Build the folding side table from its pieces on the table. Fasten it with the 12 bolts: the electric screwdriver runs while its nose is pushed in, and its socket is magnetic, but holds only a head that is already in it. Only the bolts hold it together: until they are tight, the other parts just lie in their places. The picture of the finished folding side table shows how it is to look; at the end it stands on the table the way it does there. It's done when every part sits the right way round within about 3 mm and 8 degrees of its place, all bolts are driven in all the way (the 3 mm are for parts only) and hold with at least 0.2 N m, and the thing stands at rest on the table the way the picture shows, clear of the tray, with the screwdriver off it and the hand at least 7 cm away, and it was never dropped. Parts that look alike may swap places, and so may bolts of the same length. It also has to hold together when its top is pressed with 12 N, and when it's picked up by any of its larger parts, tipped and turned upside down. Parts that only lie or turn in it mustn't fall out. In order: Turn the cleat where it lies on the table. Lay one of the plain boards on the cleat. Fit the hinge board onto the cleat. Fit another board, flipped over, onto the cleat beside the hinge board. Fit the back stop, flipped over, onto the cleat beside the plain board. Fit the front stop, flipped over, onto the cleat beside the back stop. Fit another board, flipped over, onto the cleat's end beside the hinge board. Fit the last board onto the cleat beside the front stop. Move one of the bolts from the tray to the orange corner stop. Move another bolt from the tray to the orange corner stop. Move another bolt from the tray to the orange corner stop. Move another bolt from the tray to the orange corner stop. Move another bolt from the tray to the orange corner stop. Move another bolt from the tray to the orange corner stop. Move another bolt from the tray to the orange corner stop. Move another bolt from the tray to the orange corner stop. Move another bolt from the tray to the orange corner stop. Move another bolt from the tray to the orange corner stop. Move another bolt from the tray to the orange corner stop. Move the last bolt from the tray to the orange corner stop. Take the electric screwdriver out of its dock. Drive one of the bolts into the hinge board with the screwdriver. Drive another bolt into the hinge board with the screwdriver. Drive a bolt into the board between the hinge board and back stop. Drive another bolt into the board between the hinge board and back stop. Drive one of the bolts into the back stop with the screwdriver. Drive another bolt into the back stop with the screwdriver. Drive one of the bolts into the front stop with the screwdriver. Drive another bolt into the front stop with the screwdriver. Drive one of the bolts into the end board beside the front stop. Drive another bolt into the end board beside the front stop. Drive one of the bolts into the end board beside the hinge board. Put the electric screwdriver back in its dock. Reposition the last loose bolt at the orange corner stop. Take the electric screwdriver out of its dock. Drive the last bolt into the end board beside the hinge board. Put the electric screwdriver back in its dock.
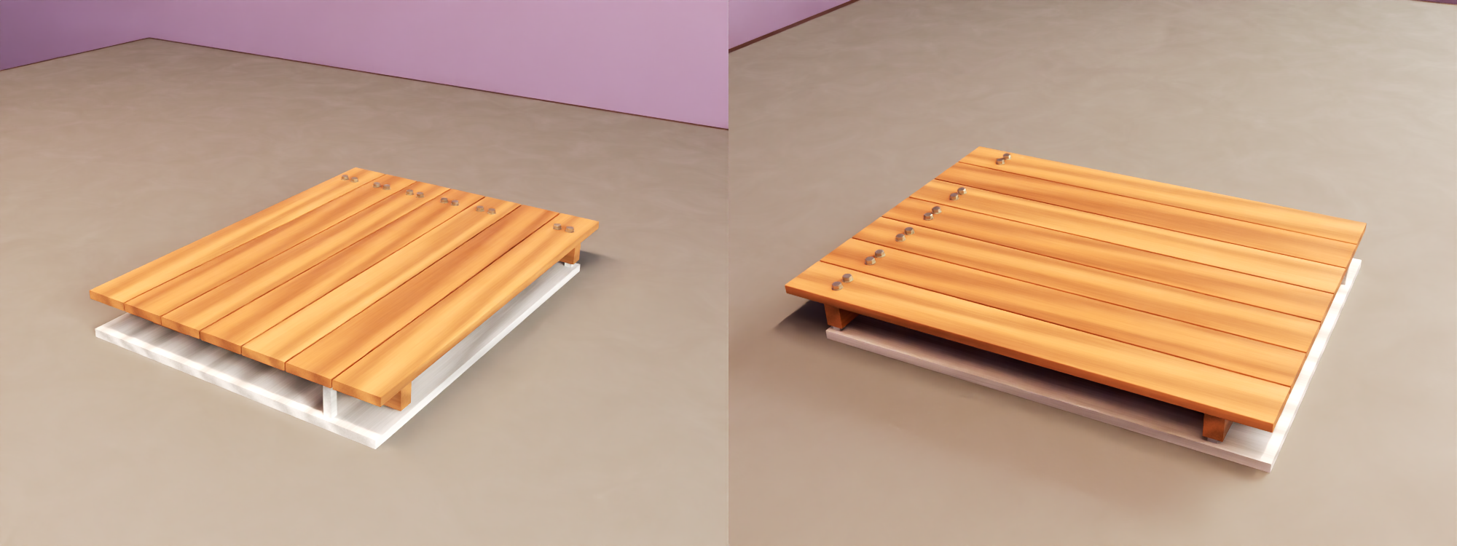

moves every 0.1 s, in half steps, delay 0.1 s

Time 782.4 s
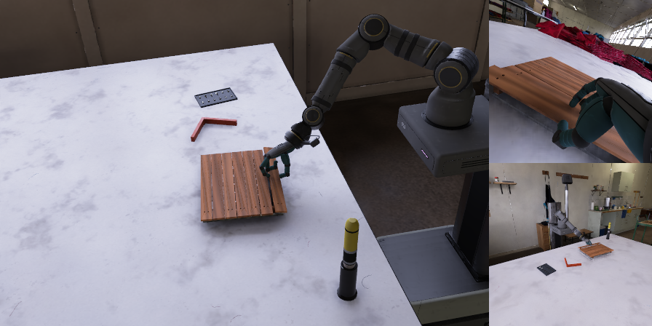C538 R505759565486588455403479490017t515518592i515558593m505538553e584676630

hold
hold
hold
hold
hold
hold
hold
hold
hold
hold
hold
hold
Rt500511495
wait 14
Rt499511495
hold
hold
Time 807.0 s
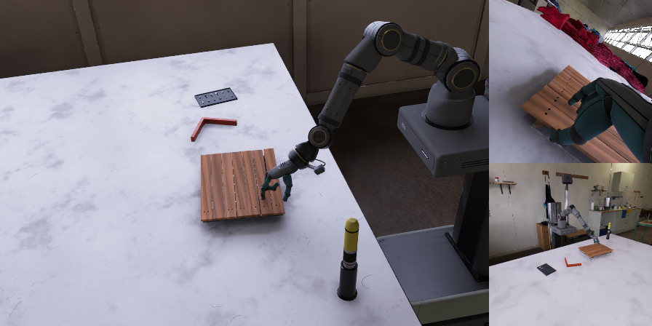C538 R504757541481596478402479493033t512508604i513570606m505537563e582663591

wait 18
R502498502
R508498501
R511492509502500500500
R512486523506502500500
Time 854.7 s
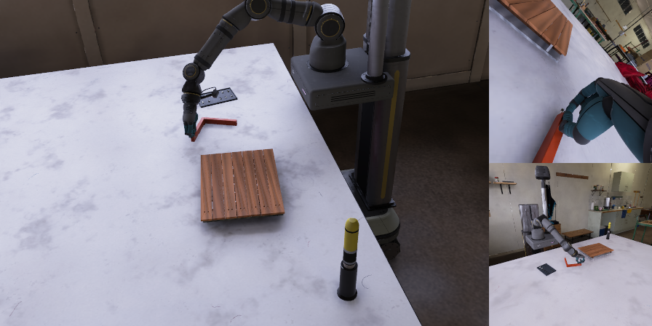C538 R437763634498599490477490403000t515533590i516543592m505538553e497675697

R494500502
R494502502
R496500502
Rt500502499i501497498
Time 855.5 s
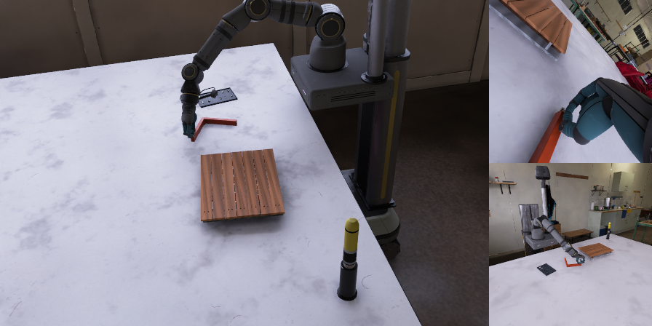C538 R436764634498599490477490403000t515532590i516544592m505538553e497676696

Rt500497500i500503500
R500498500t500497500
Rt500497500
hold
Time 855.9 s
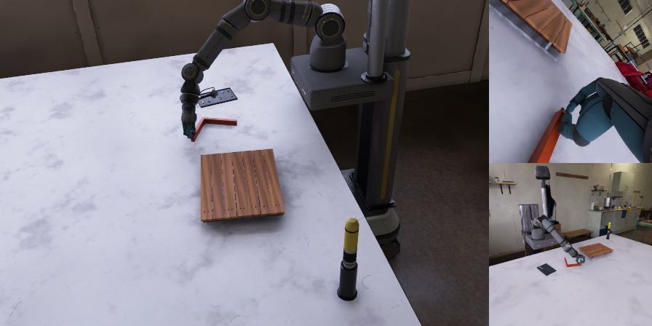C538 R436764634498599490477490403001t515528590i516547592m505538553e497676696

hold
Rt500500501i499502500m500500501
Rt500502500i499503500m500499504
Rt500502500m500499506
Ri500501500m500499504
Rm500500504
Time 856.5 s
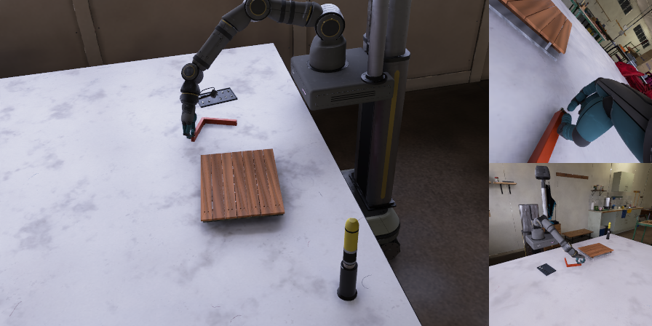C538 R436764634498599490477490403001t515529590i515549592m505537557e497676696

R502498502m500500502e496512524
Rm500500502
R500498502m500500502
hold
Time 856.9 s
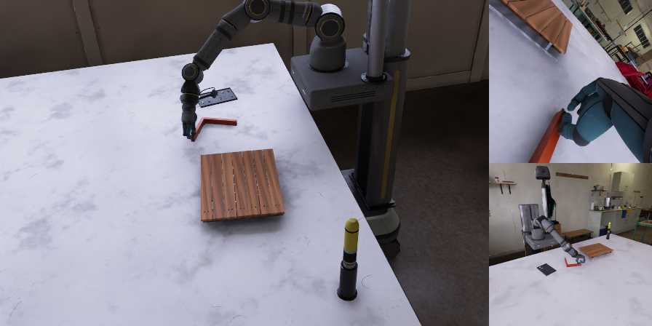C538 R436764634498600490477490403001t515530590i515550592m505536560e496677699

hold
Rm500500501
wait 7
R500496502
R500494502t500498500i500502500
R502484500498498500500t500497500
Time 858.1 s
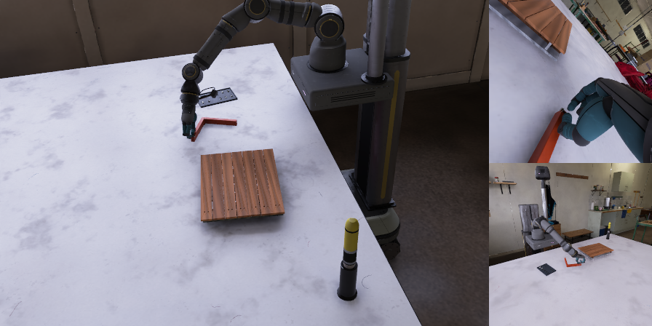C538 R436763634498599490477490403001t515530590i515550592m505536562e496678699

R504472500
R508458503498500500500
R513450511500504498500
R520454535500514496500
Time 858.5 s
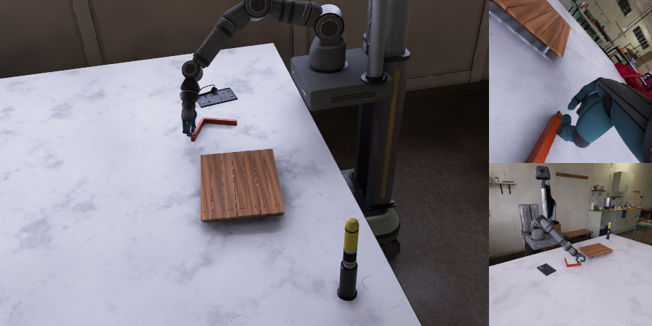C538 R437759634498599489477489403004t515527590i515552592m505536562e498673701

R524464559500524494500
R528478588497534490500
R529488608497540488500
R530494620497544488500
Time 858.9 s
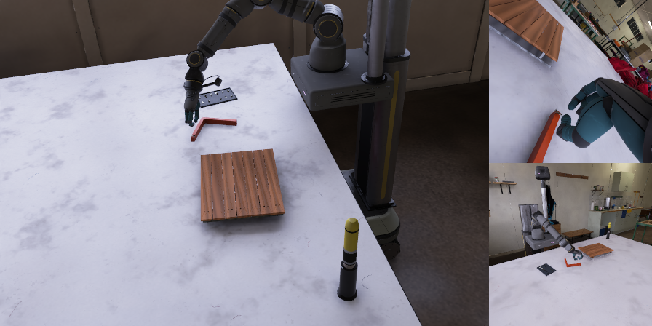C538 R440754641499599489468489406004t515527590i515552592m505536562e501666706

R531498624497544486500
R531500626499546486500
R531502626499546486500
R531502626499548486500
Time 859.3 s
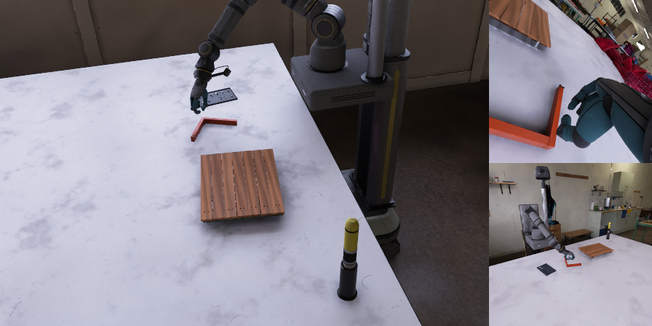C538 R445753662503599487443491418004t515527590i515552592m505536562e509658721

R531502626499548486500
R531504626501548484500
R531504626501548484500
R529504626501548484500
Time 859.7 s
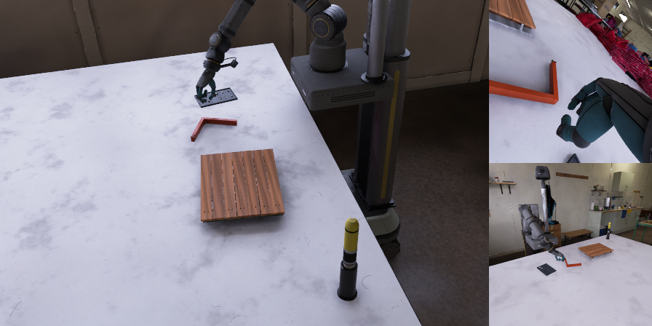C538 R450754679506599485426495433004t515527590i515552592m505536562e515655728

R529504626501548484500
R528508616501546484500
R525514603501540486500
R519518575501530490500
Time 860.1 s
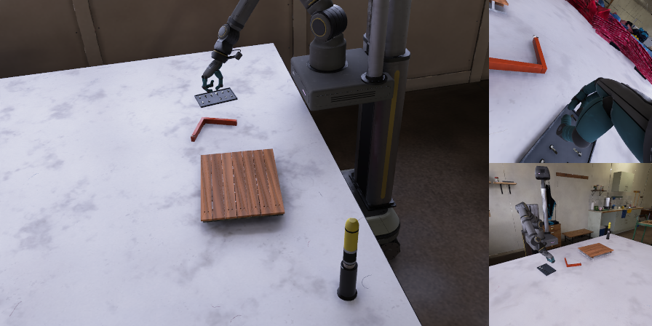C538 R454754698511598484411502454004t515527590i515552592m505536562e523651733

R511518549502520494500
R506514526502510496500
hold
hold
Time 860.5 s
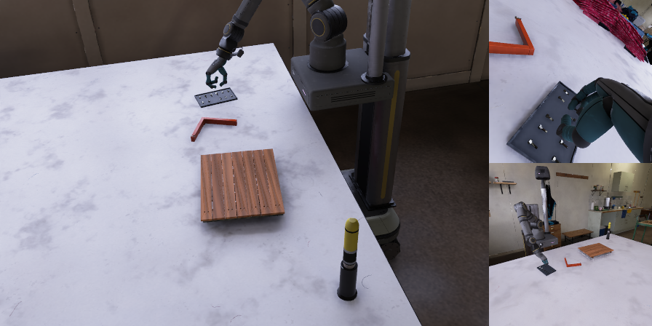C538 R457757708513598482406506467004t515527590i515552592m505536562e525651735

R500500500
hold
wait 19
R500504498
R500512494500498500500
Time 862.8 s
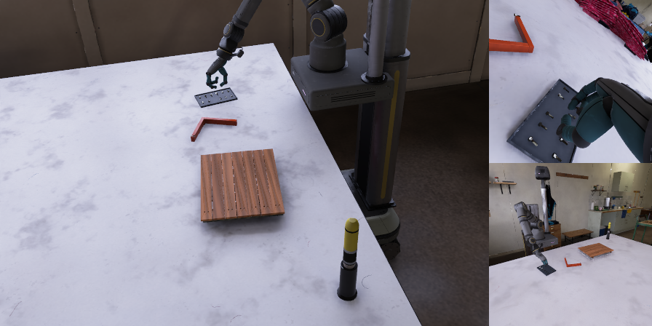C538 R457757708513598483406507467004t515527590i515552592m505536562e524651734

R501524488500496500500
R503538482500492500500
R505544482500492500500
R503544484
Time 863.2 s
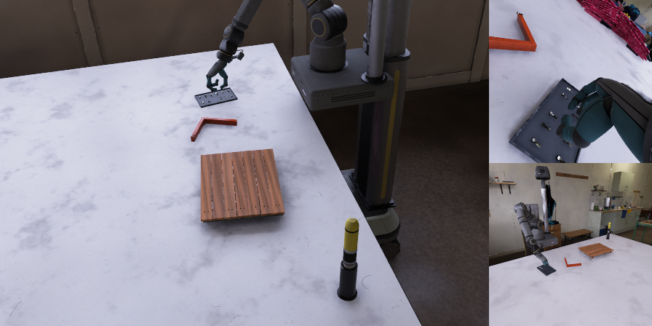C538 R457760706513598483406507466004t515527590i515552592m505536562e523653736

R503536490500496500500
R500528494
R500518498
hold
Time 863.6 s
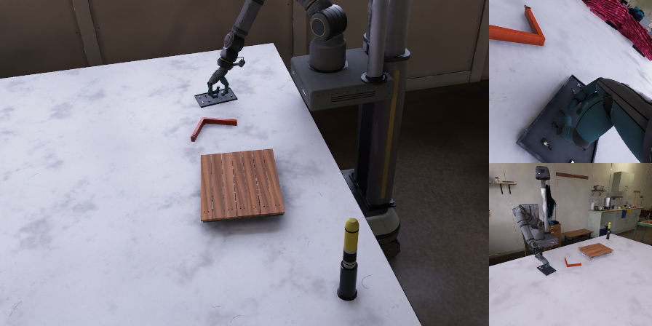C538 R458767704514598483407507463004t515527590i515552592m505536562e520659739

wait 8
R500502500
hold
hold
R500502500t500505500i500496500
Rt500506500i500495500
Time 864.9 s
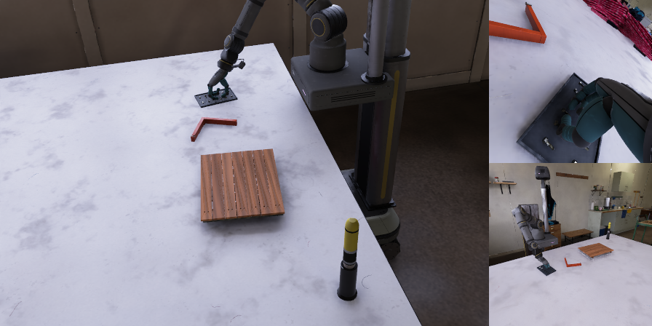C538 R458768704514598483407507463004t515527590i515551591m505536562e520659739

hold
Rt500503500i501496500
Rt500502500i501496500
Rt500503500i501496500
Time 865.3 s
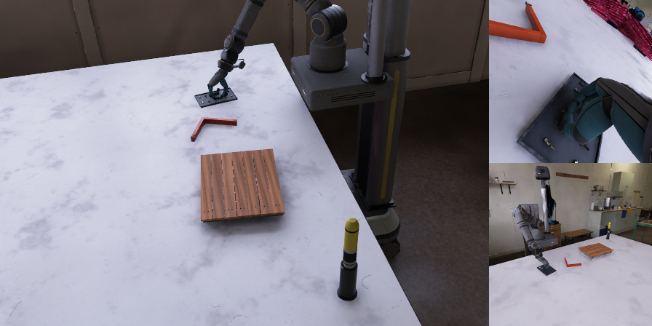C538 R458768704514598483407507463000t515532590i516546591m505536562e520659739

R500502500t500501500i500499500
Rt500501499
Rt500502498i500497498m500500498
R498502500m500500497
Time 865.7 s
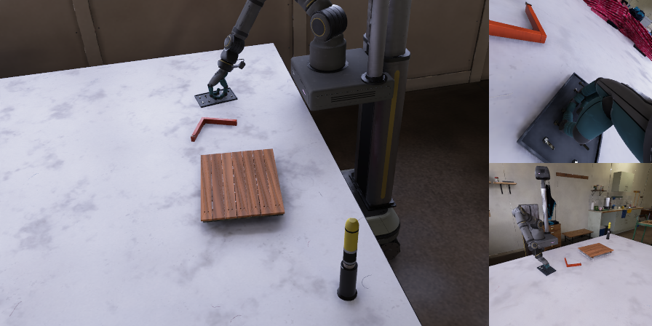C538 R458768704514598483407507463000t515533590i516544591m505536562e520659739

Rt500503498
Rt501504498i501496498m500500497
hold
Rm500500497e501504510
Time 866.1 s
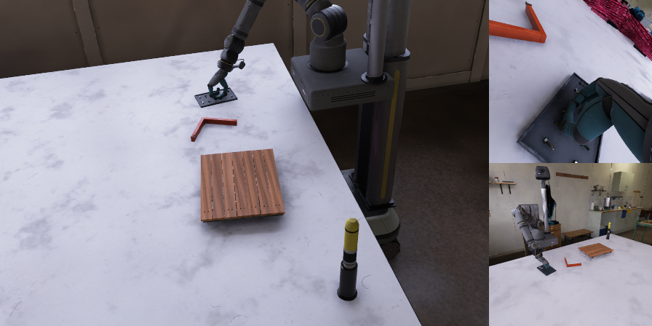C538 R458768704514598483407507463000t515533590i516544591m506536558e520659739

hold
Rm500500497
R500498500
R500492500t500504499m500500498
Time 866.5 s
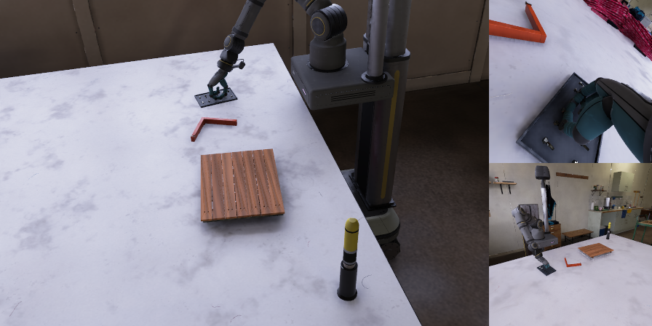C538 R458768704514598483407507463000t515533590i517544591m506536556e520660741

R500478502m500501498
R500464502
R500456502t500504498
R500456500
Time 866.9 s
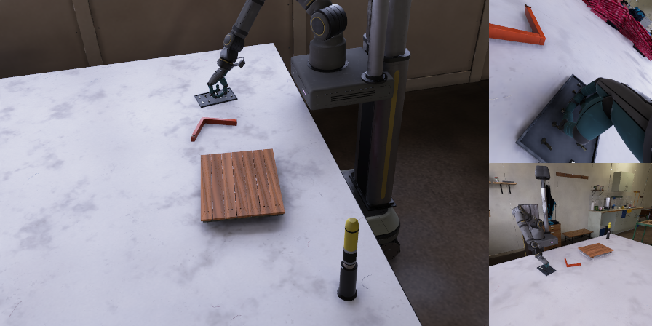C538 R458765704514598483407507463000t515533590i517544591m506537553e522656739

R500466500
R500480498498500498500
hold
hold
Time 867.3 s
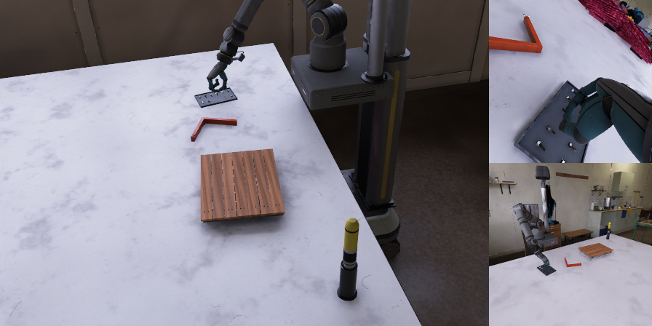C538 R458760704514598483407507463000t515533590i517544591m506537553e523653737

R498498500500500500500
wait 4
R500498498
R497492488500496502500
R492482472500488504500
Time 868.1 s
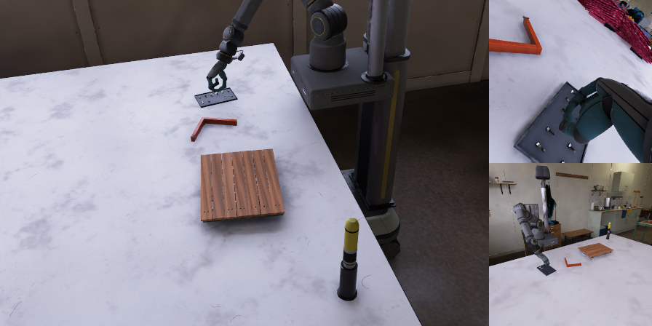C538 R458760704514597483407507463000t515533590i517544591m506537553e523653737

R484470447501478508500
R477462421499466510500
R471464400499458512500
R466474386499452514500
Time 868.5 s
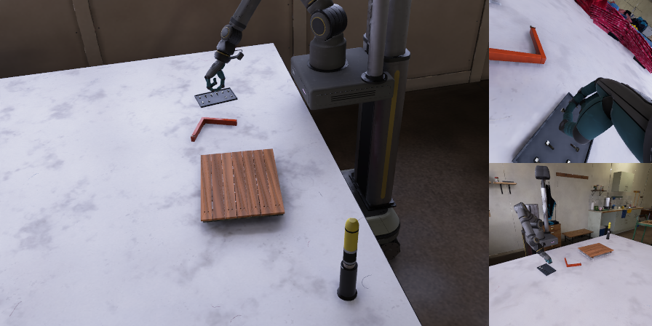C538 R455755696512598484412503452000t515533590i517544591m506537553e521652733

R464484378499450516500
R463490374499448516500
R465494374499448516500
R467496374499448516500
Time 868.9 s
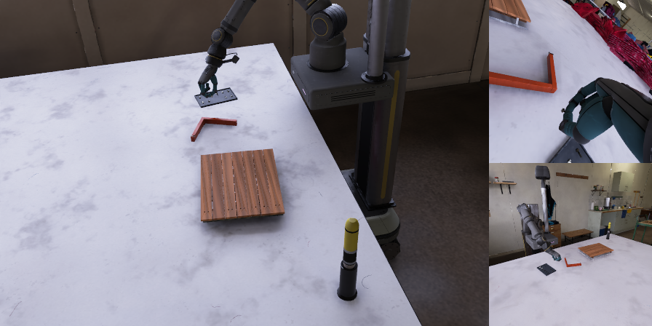C538 R450753678508599487428497430000t515533590i517544591m506537553e514655727

R467498372499448516500e446538438
R467500372499448516500
R467500372501448516500
R467500376501450516500
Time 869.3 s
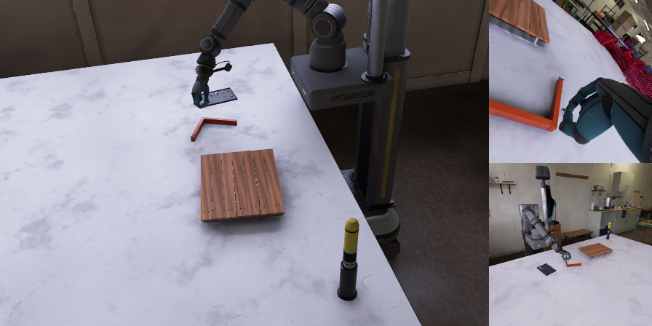C538 R445752661504599489448492415000t515533590i517544591m506537553e507660720

R470502388501456514500
R476506405501464512500
R484510435499476508500
R491512461498486506500t501503498
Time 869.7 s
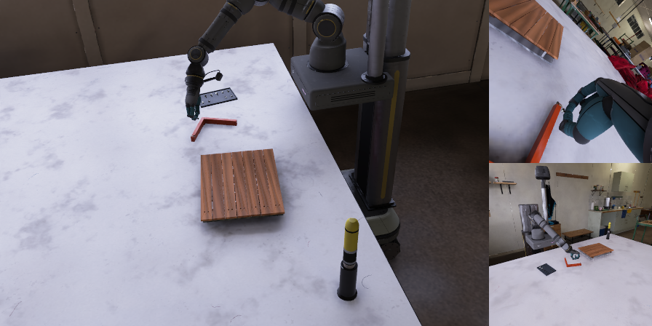C538 R440753643500599490471490405000t515533590i517544591m506537553e500667709

hold
hold
hold
R500498500500500500500
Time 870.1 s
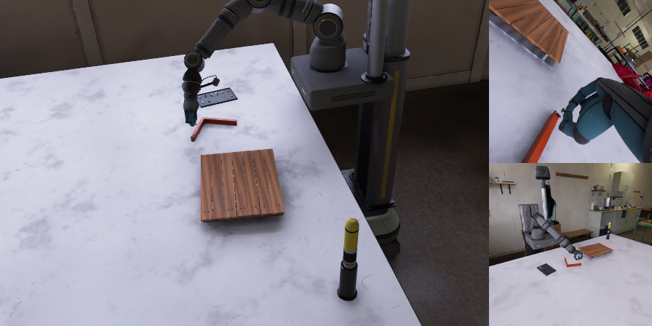C538 R439755638498599489477489403000t515533590i517544591m506537553e499671706

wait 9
R500502502
R500508502
R500518502
R500528502
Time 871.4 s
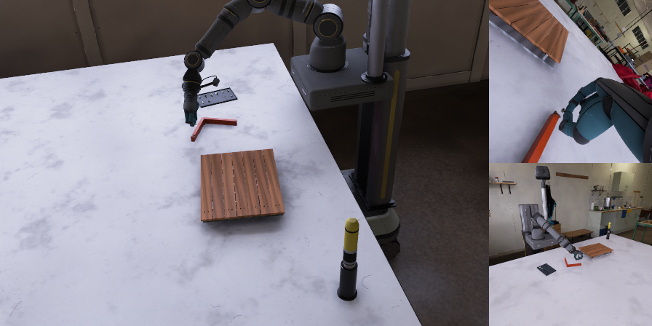C538 R439755638498599489477489403000t515533590i517544591m506537553e499671706

R500536502
R500538502
R498532502
R500524502
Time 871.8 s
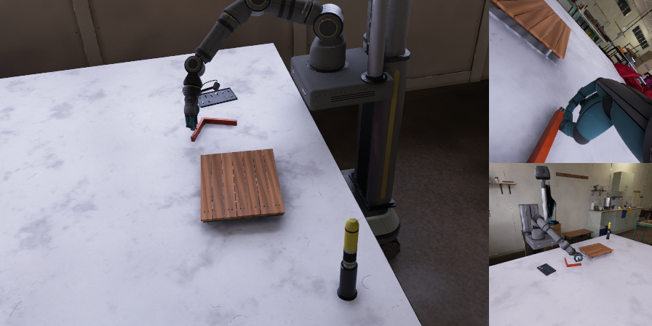C538 R439760638498599489477489403000t515533590i517544591m506537553e497675706

hold
R500506500
R500502500
hold
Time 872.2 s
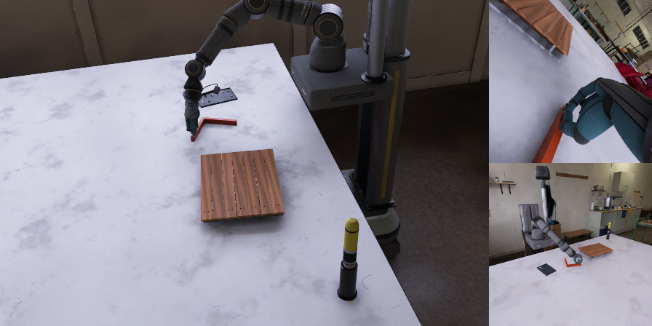C538 R439763638498599489477489403000t515533590i517544591m506537553e497676706

hold
Rt501503499
hold
hold
hold
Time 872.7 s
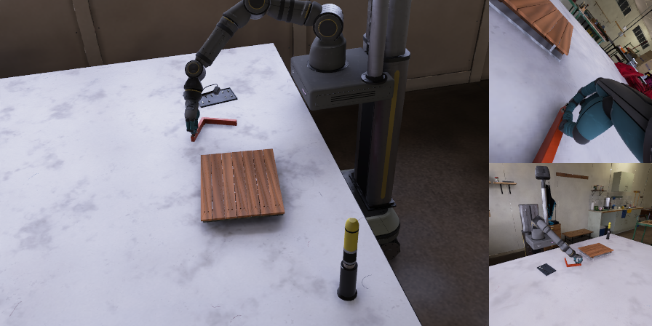C538 R439763638498599489477489403000t515533590i517544591m506537553e497676706

Ri500496497
hold
R500500502
hold
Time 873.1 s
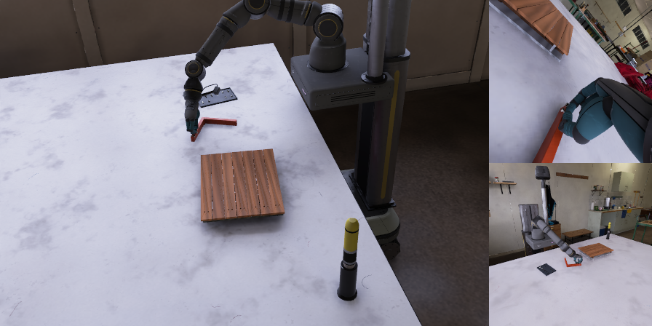C538 R439763638498599489477489403000t516533590i516544591m506537553e497676706

R500502502
hold
hold
R498502500
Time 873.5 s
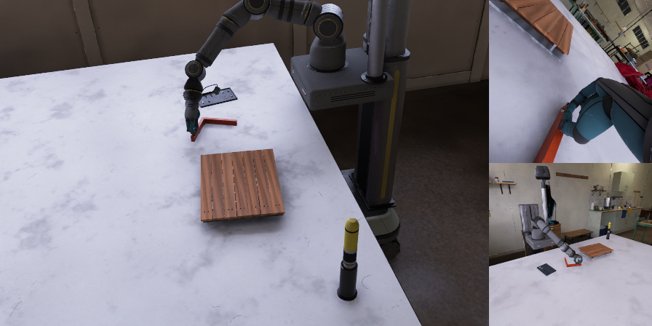C538 R439763638498599489477489403000t516533590i516544591m506537553e497677706

R496502500
hold
R494502502t500504498
hold
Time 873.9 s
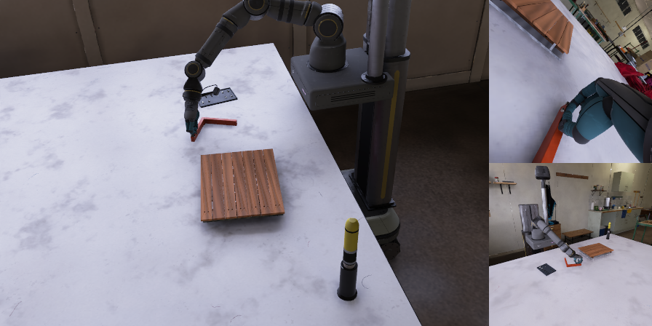C538 R438764638498599489477489403000t516533590i516544591m506537553e496677706

R494502502
hold
Rt500503499i501497498
Rt500501499i501498499
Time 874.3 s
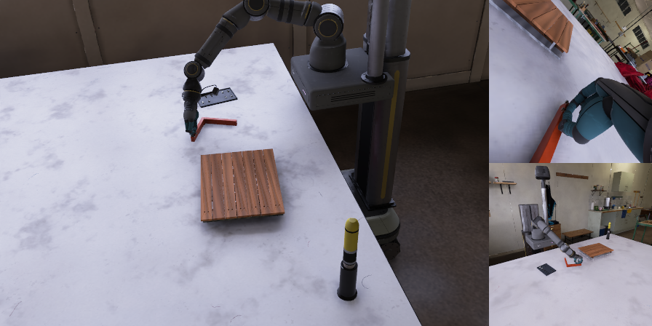C538 R437764638498599489477489403000t516533590i516544591m506537553e496678705

Rt499500500i500501500
Rt500499500
Rt500498500i500502500
Rt500496500i499503500
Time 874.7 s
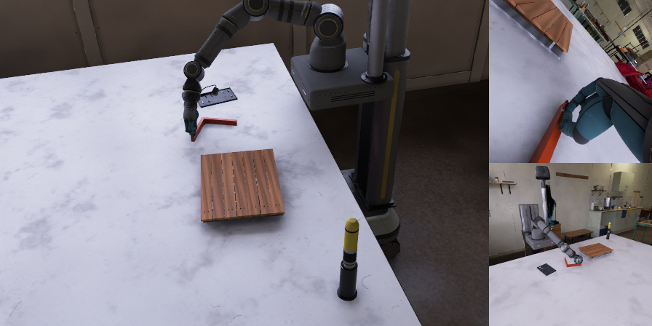C538 R437764639498599489477489403000t516533590i516545591m506537553e496678705

hold
Rt500496501
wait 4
Rt499498502
hold
Rt499497502
Re499510514
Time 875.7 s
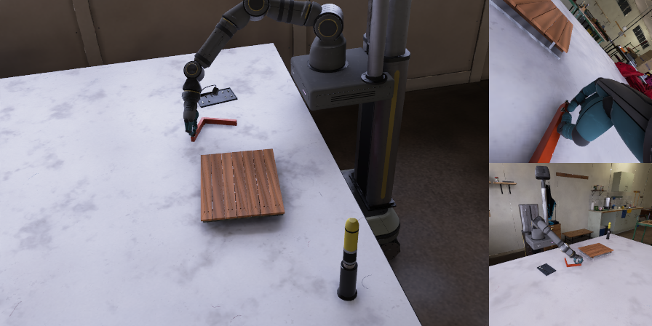C538 R437764638498599489477489403000t516529590i515547591m506537553e496678705

hold
hold
hold
Rt500497502
